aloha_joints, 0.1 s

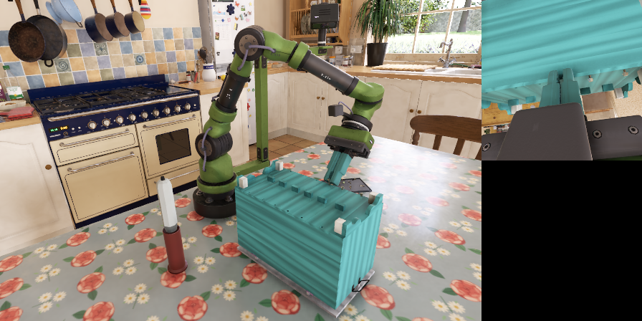R joints -19 22 20 100 -73 105 -77, 354 104 193, 7 -64 -77, 99 10 1, 6. Camera 718 -415 500, -75 53 -39, 59 80 -5
[-0.339, 0.385, 0.352, 1.746, -1.273, 1.830, -1.338, 0.06]

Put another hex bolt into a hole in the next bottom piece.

[-0.341, 0.395, 0.352, 1.733, -1.273, 1.827, -1.340, 0.00]
